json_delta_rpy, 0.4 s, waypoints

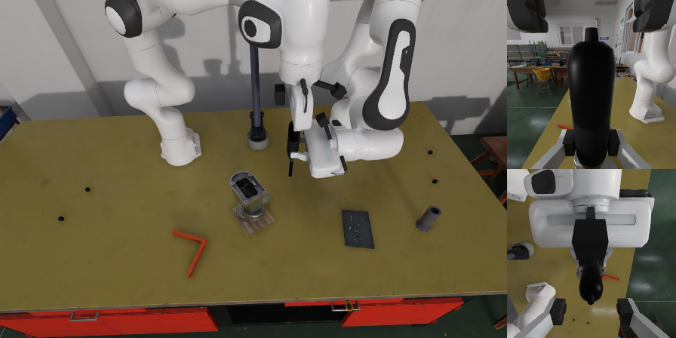R 424 93 468, 0 0 -100, 100 0 0, 56. L 424 96 360, 0 -100 0, -100 0 0, 33. Camera 969 -6 884, -67 -2 -74, 2 100 -4

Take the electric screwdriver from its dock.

{"right": {"position": {"x": -1.2, "y": -0.3, "z": -33.4}, "rotation": {"roll": 0.0, "pitch": -0.1, "yaw": 0.4}}, "left": {"position": {"x": 0.0, "y": -0.3, "z": 0.5}, "grip": 0.01}}
